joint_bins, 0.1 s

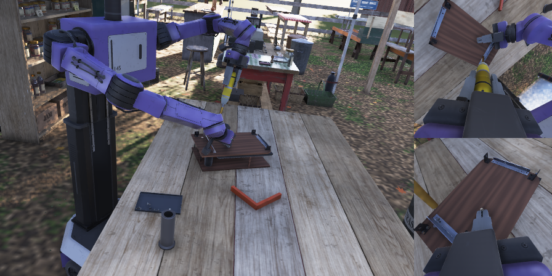R joints 77 4 71 63 -37 -36 -54, 516 172 92, -3 75 -67, 100 4 0, 2. L joints 123 69 66 112 -33 -97 49, 453 245 321, -1 -31 -95, -35 -89 30, 34. Torso joints 785. Base. Camera 1014 -883 685, -44 78 -45, 84 53 10

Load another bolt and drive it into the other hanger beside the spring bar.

128 128 128 128 128 128 128 0 116 129 133 114 133 132 115 1 127 128 128 128
